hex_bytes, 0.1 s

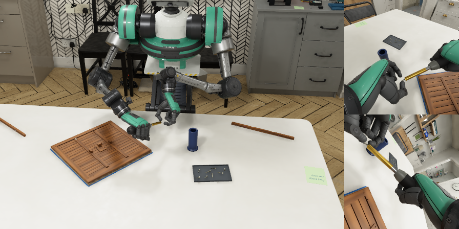R -122 932 1258, 10 91 -40, 92 -24 -31, 0, tips 35 65 102, 20 37 70, 5 35 71, -9 29 68, -21 28 67. L -46 929 1401, -50 81 -32, -75 -23 62, 5, tips 18 -33 106, 18 -61 108, 6 -44 72, -10 -39 64, -21 -39 58. Base. Camera 1027, 0 53 85, 100 0 0

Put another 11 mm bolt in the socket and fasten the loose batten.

7E27F4800800800800FFF8008008008008008008008008008008008008008008007F87F8800800800800F238008008008008008008008008007FD7F28067FD80180E800800800
